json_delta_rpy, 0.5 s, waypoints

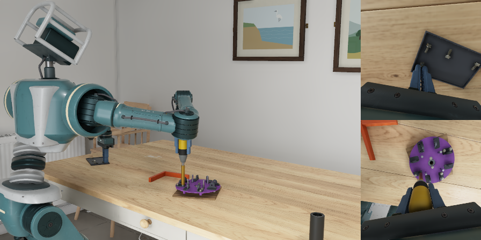R 441 -275 176, 0 0 -100, 41 -91 0, 36. L 529 349 18, 0 0 -100, 29 96 0, 4. Base. Camera -783 -1405 543, 72 68 -14, 68 -73 0

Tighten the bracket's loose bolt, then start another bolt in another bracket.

{"right": {"position": {"x": -9.9, "y": 20.6, "z": 7.9}, "rotation": {"roll": -0.1, "pitch": 0.0, "yaw": 0.1}, "grip": 0.00}, "left": {"position": {"x": -0.6, "y": 0.5, "z": -4.5}, "grip": 0.00}, "base": {"forward": -0.1, "left": -0.1, "turn_left": 0.0}}
